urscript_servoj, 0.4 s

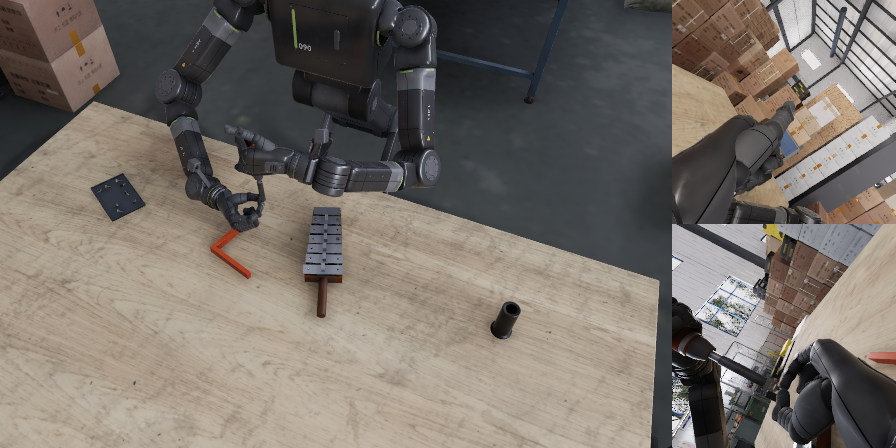R joints 44 28 -72 75 7 38 142, 475 39 141, -32 91 25, 94 33 -2, 0, tips 18 37 106, 20 51 107, 7 44 64, -10 42 58, -22 41 52. L joints 38 20 -24 97 111 -56 33, 449 -16 341, -51 -85 10, -86 51 -7, 0, tips 66 -94 79, 21 -35 69, 5 -31 62, -11 -30 63, -30 -50 74. Torso joints 282. Base. Camera 1167 517 1083, -58 -25 -77, -40 91 1
servoj([0.7705, 0.4966, -1.2481, 1.3065, 0.1200, 0.6641, 2.4840]) # right
rq_move(255) # right
set_thumb([0.018, 0.037, 0.106]) # right
set_index([0.020, 0.051, 0.107]) # right
set_middle([0.007, 0.044, 0.064]) # right
set_ring([-0.010, 0.042, 0.058]) # right
set_little([-0.022, 0.041, 0.052]) # right
servoj([0.6685, 0.3409, -0.4221, 1.7005, 1.9382, -0.9704, 0.5805]) # left
rq_move(255) # left
set_thumb([0.066, -0.094, 0.079]) # left
set_index([0.021, -0.035, 0.069]) # left
set_middle([0.005, -0.031, 0.062]) # left
set_ring([-0.011, -0.030, 0.063]) # left
set_little([-0.030, -0.050, 0.074]) # left
set_torso([0.282])
set_base([0.000, 0.000, 0.0000])

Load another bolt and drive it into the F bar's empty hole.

set_thumb([0.018, 0.041, 0.104]) # right
set_index([0.020, 0.047, 0.105]) # right
set_ring([-0.011, 0.042, 0.058]) # right
set_little([-0.021, 0.041, 0.053]) # right
servoj([0.6606, 0.3379, -0.4284, 1.6937, 1.9371, -0.9773, 0.5690]) # left
set_thumb([0.063, -0.096, 0.079]) # left
set_index([0.022, -0.036, 0.066]) # left
set_middle([0.005, -0.033, 0.059]) # left
set_ring([-0.011, -0.032, 0.059]) # left
set_base([0.000, 0.000, 0.0001])
